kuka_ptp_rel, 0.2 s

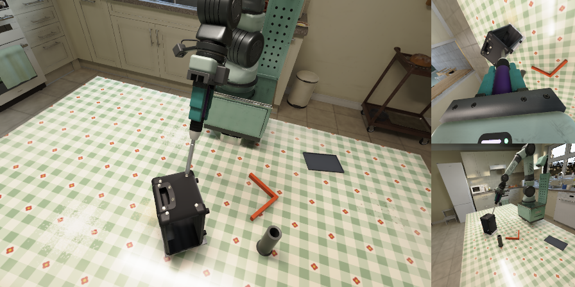R joints 24 -3 20 138 11 16 -97, 380 -50 345, 48 0 -88, -87 13 -48, 30. Camera 764 76 651, -70 -14 -70, -28 95 9

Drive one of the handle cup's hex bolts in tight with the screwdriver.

PTP_REL {A1 -0.03, A2 -1.25, A3 -0.45, A4 -1.16, A5 0.33, A6 2.42, A7 -0.38}
GRIP(0.0)
